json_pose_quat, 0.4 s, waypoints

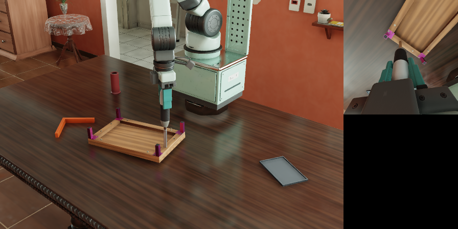R 419 131 209, 0 2 -100, -52 -85 -1, 32. Camera 1365 983 815, -67 -58 -46, -65 76 0
{"arm": {"position": [0.419, 0.131, 0.209], "rotation": [0.009, -0.963, 0.270, 0.004], "gripper": 0.032}}

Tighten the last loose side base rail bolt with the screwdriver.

{"arm": {"position": [0.362, 0.098, 0.226], "rotation": [0.003, -0.961, 0.276, -0.002], "gripper": 0.000}}
